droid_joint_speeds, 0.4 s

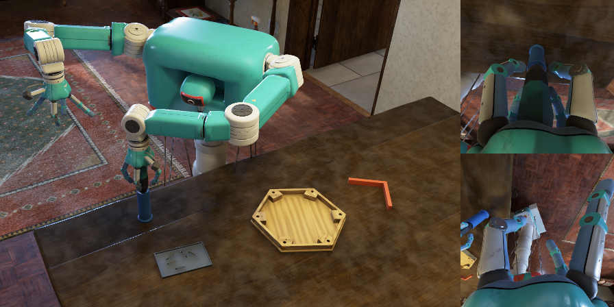R joints 79 72 -55 107 -80 102 29, 439 -305 286, 0 0 -100, -91 -42 0, 49, tips 0 -31 123, 93 0 111, 0 31 123, -95 0 110. L joints 88 18 -74 78 -93 88 95, 457 -17 153, 0 0 -100, 95 31 0, 52, tips 0 33 123, 32 0 123, 0 -32 123, -33 0 123. Torso joints 420. Base. Camera 1441 665 1104, -75 -31 -58, -40 92 4

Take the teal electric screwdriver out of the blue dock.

[0.00, 0.00, 0.00, 0.00, 0.00, 0.00, 0.00, 0.62, 0.000, 0.000, 0.000, 0.000, 0.000, 0.000, 0.000, 0.000, 0.000, 0.000, 0.000, 0.000, -0.01, 0.00, -0.01, 0.01, -0.01, -0.01, 0.00, 0.59, 0.000, 0.000, 0.000, 0.000, 0.000, 0.000, 0.000, 0.000, 0.000, 0.000, 0.000, 0.000, 0.000, 0.000, 0.000, 0.000]
